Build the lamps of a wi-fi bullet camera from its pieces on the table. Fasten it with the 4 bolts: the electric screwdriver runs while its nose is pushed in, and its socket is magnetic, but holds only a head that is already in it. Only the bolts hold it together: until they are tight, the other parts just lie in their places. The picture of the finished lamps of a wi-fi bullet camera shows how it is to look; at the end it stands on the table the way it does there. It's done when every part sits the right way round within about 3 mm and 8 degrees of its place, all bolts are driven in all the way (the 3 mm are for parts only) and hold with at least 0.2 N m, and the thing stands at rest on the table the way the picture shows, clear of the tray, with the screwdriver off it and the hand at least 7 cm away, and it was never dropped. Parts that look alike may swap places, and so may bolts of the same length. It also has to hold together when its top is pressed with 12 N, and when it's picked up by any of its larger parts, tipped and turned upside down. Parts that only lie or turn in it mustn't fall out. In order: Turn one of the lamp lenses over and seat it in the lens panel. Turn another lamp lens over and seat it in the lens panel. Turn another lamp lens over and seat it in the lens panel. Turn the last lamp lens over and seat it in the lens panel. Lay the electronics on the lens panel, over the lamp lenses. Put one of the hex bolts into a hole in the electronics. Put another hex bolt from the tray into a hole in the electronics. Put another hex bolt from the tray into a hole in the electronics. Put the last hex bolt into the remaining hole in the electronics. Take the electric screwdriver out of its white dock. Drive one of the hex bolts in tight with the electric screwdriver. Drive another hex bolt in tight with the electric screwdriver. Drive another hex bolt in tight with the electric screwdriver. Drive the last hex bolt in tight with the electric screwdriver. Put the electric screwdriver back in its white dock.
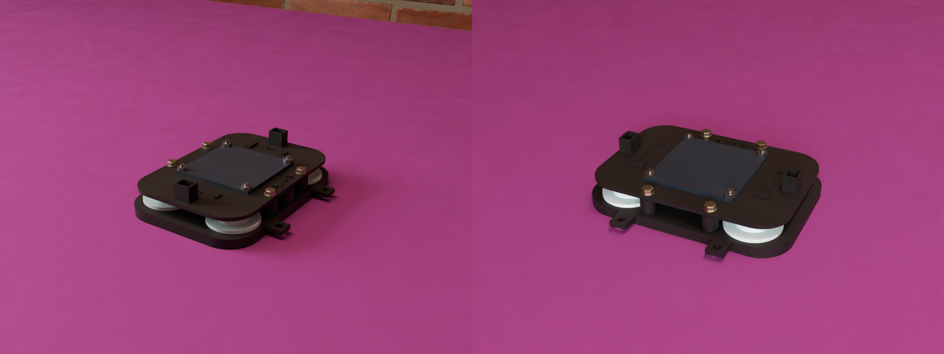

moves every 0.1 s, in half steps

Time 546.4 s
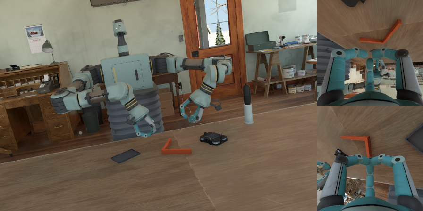C514 R478597524545589491447534577000t500492631i507505631m493504630e382547536 L520588528442581507530530409012t500514632i513493633m488493632e577540591

R557480511456412489500
R559480510451416490500m503498499
R559480510444418490500
R560480512440422488500i498498499
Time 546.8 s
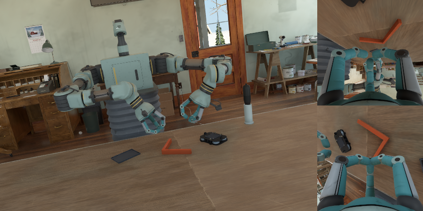C514 R489594525554584491421554529000t500492631i507504632m493504631e387544535 L520588528442581507530530409012t500514632i513493633m488493632e577540591

R560480512436424489500t500504497
R560480514436424489500t500503498i497498498
R558482513436424489500
R555484512436424489500
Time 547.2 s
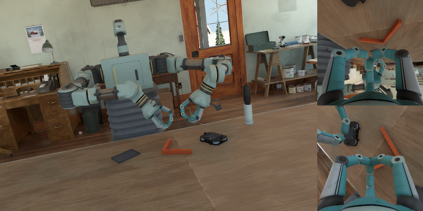C514 R499592526563577488423559477000t500492631i507504632m493504631e391542534 L520588528442581507530530409012t500514632i513493633m488493632e577540591

R551486511436426489500
R546490510437426491500
R542492508439428490500
R543496507448440492500
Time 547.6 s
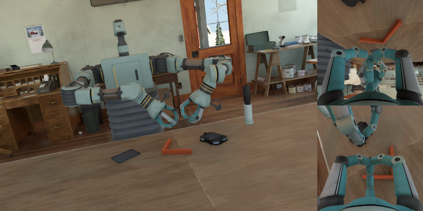C514 R507590527571570490444547432000t500492631i507504632m493504631e395540534 L520588528442581507530530409012t500514632i513493633m488493632e577540591

R549500505464458493500
R552510505479476496500t500504497
R551520503488488497500
R538520503
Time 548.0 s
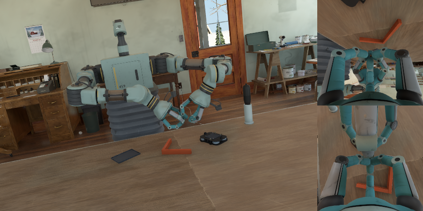C514 R515592527573568492456538419000t500493631i507504632m493504631e401541534 L520588528442581507530530409012t500514632i513493633m488493632e577540591

R520514502
R507504502
hold
hold
hold
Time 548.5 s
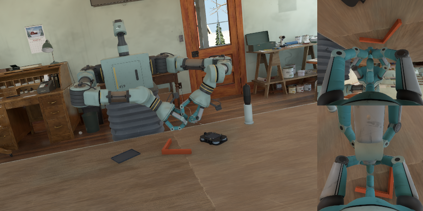C514 R517594527574567491456537418000t500493631i507504632m493504631e404542535 L520588528442581507530530409012t500514632i513493633m488493632e577540591

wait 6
R497498502498498501500
hold
Ri497498499
R497496502500500500500
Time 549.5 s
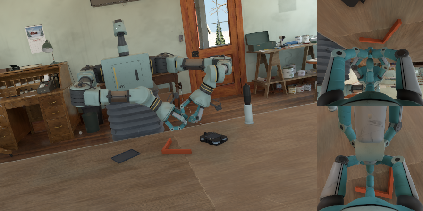C514 R517594527573568491457537418000t500493631i506504632m493504631e404542535 L520588528442581507530530409012t500514632i513493633m488493632e577540591

hold
hold
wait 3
L497498502
L491504502e496498495
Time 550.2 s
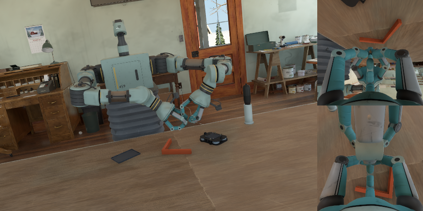C514 R517594527573568491456537418000t500493631i506504632m493504631e404542535 L520588528442581507530530409012t500514632i513493633m488493632e577540591

L487512503
R500498503 L484514502
L484514502
L488510501
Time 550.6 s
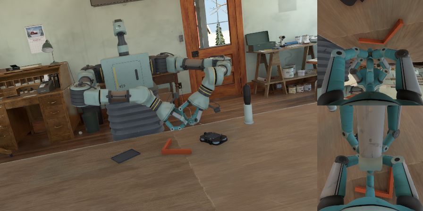C514 R517594527573567491456537418000t500493631i506504632m493504631e404542535 L518590528442581507530530410012t500514632i513493633m488493632e577540590

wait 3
Ri498498499 Lt500500501
Lm500501500
hold
Lt500501501m501501500
hold
hold
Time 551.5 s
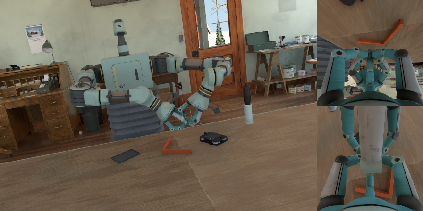C514 R517594527573567491456537418000t500493631i506505632m493504631e404542535 L518591528442581507530530410012t500514633i513493633m488493633e576541590

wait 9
Lt500496500i496502500m504502500
Lt500495500i495502500
L494498502i495502500m505502500
L494498502t500495500i495503500m505503500
Ri499498499 Lt500495500i495502500m505503500
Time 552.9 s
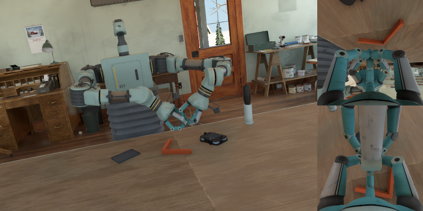C514 R517594528573568491456537418000t500493631i506505632m493504631e404542535 L518591528442581507530530410002t500509632i508496633m492495633e576541590

Lt500501500i499500500m505503500
Lt500499498i497501497m502502497
hold
Rt500502499i498497498 Lt500496498i495502497m503502497
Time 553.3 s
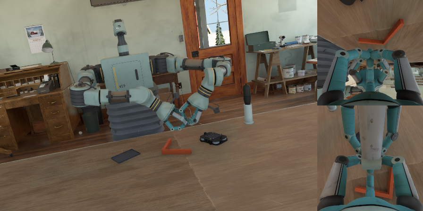C514 R517594527573567491456537418000t500493631i506505632m493504631e404542535 L518591528442581507530530410001t500509632i508496633m493496633e576541590

Ri499497499 Lt500497499i496502498
Ri498497499
Ri499497499
Ri498497499
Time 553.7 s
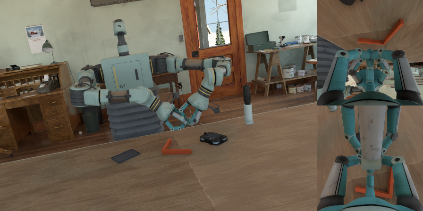C514 R517594527573567491456537418000t500493632i506505632m493504631e404542535 L518591528442581507530530409000t500508633i507496633m493496633e576541590

hold
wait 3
Rt500501499i499499499m501499499
Rt500499500i501500500m499500500
Rt500498500i502501500m499501500
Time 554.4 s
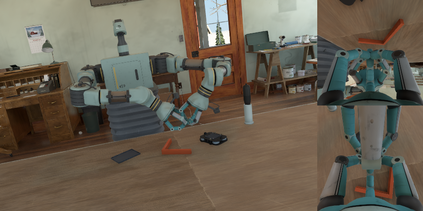C514 R517594527573567491456537418000t500492632i506505632m492504631e404542535 L518591528442581507530530410000t500508633i507496633m493496633e576541590

hold
L497496502
L498494501
Ri502500501 L504490502
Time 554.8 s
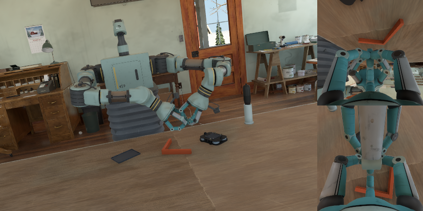C514 R517594528573567491456537418003t500491631i507506632m492505631e404542535 L518591528442581507530530409000t500508633i507496633m493496633e576541590

R497496502t500498501 L507484502i496502498
R492494503 L511480501494506502500
R485488504t500497500i503501500m498501500 L513476500487516503500
R480482503t500496500i503501500m497502501 L513478500472536504500
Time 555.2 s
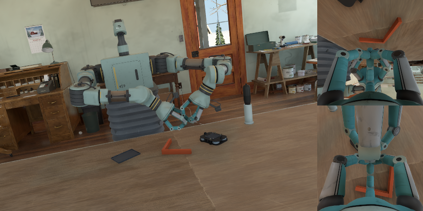C514 R516593528573567492457537418006t500489632i509506633m491505631e404542535 L520588528441581507526527407000t500508633i507496633m493496633e577540591

R476478501i503501500m497502501 L510480500457558503500
R476478501 L506484501442580504500
R478480504m498500501 L504488502434592506500
R484486505 L501492502434592506500
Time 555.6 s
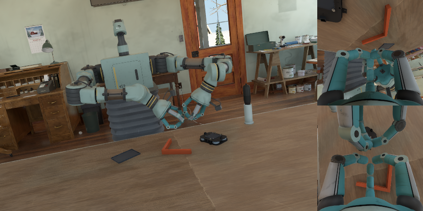C514 R513590528573567491456537418011t500486632i512507633m489507632e400540534 L521586527442581507486499401000t500508633i507496633m493496633e577539591

Rt500500501 L500494503439586507500
L498496501454562506500
R497496502 L498496501472538504500
hold
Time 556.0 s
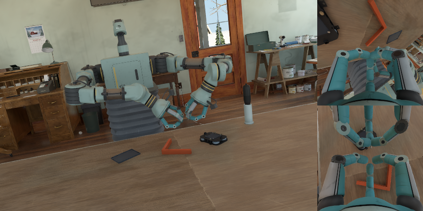C514 R512590528573567491456537418012t500486633i512507633m488506633e399539534 L522586527441581507457476413000t500508633i507496633m493496633e577539591

hold
Rm500501500
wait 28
R494498502 L500500503500500497500
R480496500499500506500 L504506505500500490500
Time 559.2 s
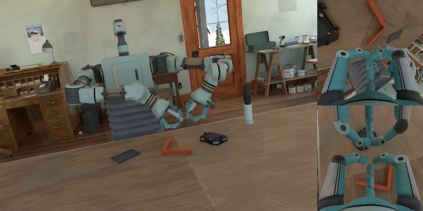C514 R512589528573568491456537418012t500486633i512507633m488507633e399539534 L522586527441581507455475415000t500508633i507496633m493496633e577539591

R460496498500500513500 L512516506498498481500
R435498495503500523500 L522528508498498468500
R413502492505500532500 L529538511497496457500
R393504490505500539500 L534544511496496450500
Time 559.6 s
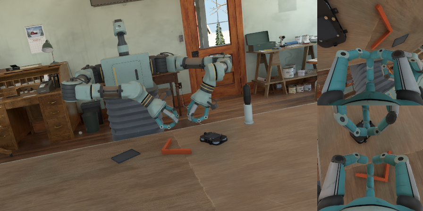C514 R504590527567574492453533418012t500486633i512507633m488507633e396534534 L525590528452588506453480414000t500508633i507496633m493496633e577537591

R379504488505500545500 L537548512494496447500
R372502489505500549500 L540550512494496447500
R367504489505500552500 L538550513494496447500
R366502488507500551500 L535548513496496450500
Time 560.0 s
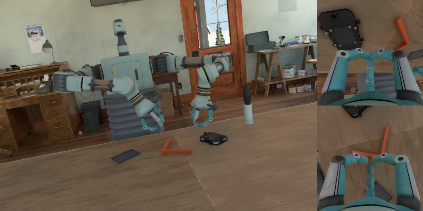C514 R485591525547588494446523419012t500486633i512507633m488507633e389523534 L532598530479598502451491413000t500508633i507496633m493496633e577535591

R365504486507500551500 L530548512497496454500
R362504483507500551500 L519544508497498467500
R365504484505500549500 L511538504
R376504485506500546500 L504526502498500491500
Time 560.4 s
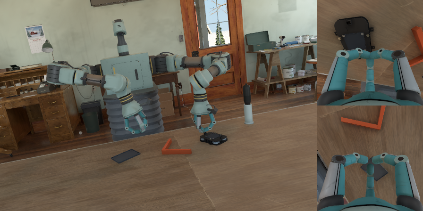C514 R466593523525597497442513420012t500486633i512507633m488507633e384514535 L536605531498600501451500413000t500508633i507496633m493496633e576536588

R393502490504500540500
R418502493503500533500
R439500494501500524500
R462500497
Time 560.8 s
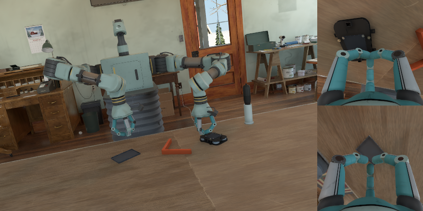C514 R449593521503600499440502420012t500486633i512507633m488507633e383509537 L537608531500600500451500413000t500508633i507496633m493496633e576536588

hold
hold
R496498501501500502500 L497496502
hold
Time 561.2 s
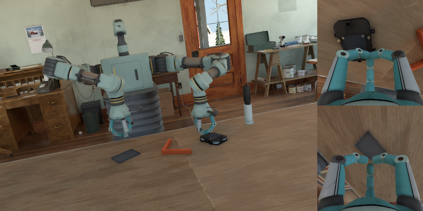C514 R446594521500600500440500420012t500486633i512507633m488507633e383508537 L537608531500600500451500413000t500508633i507496633m493496633e576536588

hold
hold
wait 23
L498502501
L500510500
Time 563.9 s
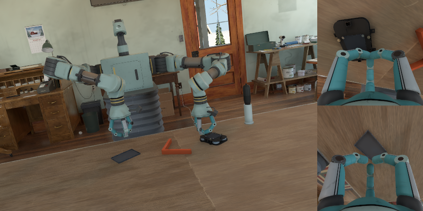C514 R446594521500600500440500420012t500486633i512507633m488507633e383508537 L537608531500600500451500413000t500508633i507496633m493496633e576536588

L500514500
L500514500
L500512500
L498510501
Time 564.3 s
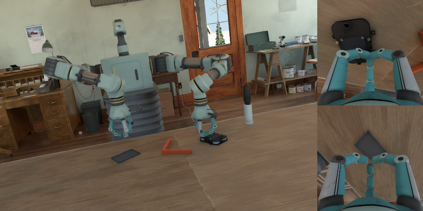C514 R446594521500600500440500420012t500486633i512507633m488507633e383508537 L537611530500600500451500413000t500508633i507496633m493496633e575538588

L500506503
hold
hold
hold
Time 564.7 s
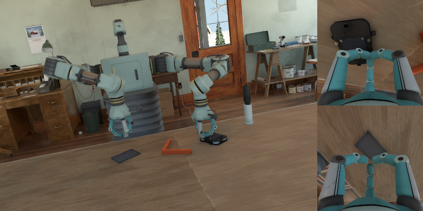C514 R446594521500600500440500420012t500486633i512507633m488507633e383508537 L537611530500600500451500413000t500508633i507496633m493496633e575538588

hold
hold
hold
hold
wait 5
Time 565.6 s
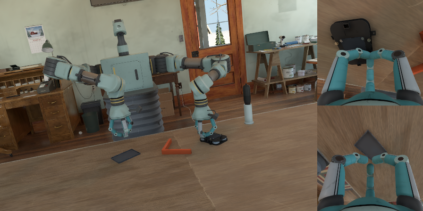C514 R446594521500600500440500420012t500486633i512507633m488507633e383508537 L537611530500600500451500413000t500508633i507496633m493496633e575538588

hold
hold
hold
hold
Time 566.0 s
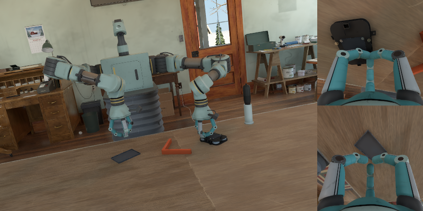C514 R446594521500600500440500420012t500486633i512507633m488507633e383508537 L537612530500600500451500413000t500508633i507496633m493496633e575538588

hold
hold
hold
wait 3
L498496501
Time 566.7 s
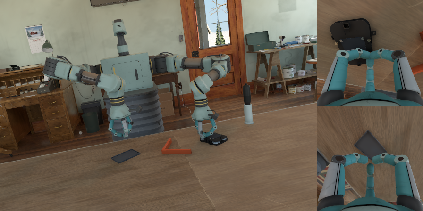C514 R446594521500600500440500420012t500486633i512507633m488507633e383508537 L537612530500600500451500413000t500508633i507496633m493496633e575538588

L497494502
L497492502
L496492501
hold
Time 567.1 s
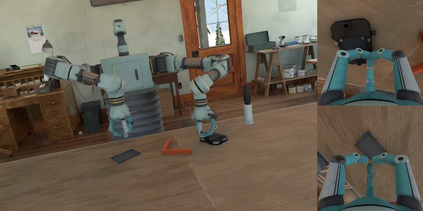C514 R446594521500600500440500420012t500486633i512507633m488507633e383508537 L537611531500600500451500413000t500508633i507496633m493496633e575538588

hold
L497498500
L497500500
L498502501
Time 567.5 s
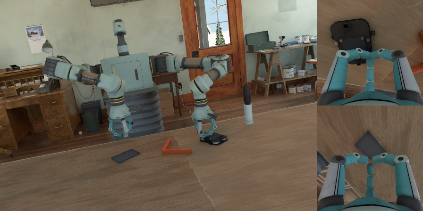C514 R446594521500600500440500420012t500486633i512507633m488507633e383508537 L537611530500600500451500413000t500508633i507496633m493496633e575538588

L498504504
L498502504
hold
hold
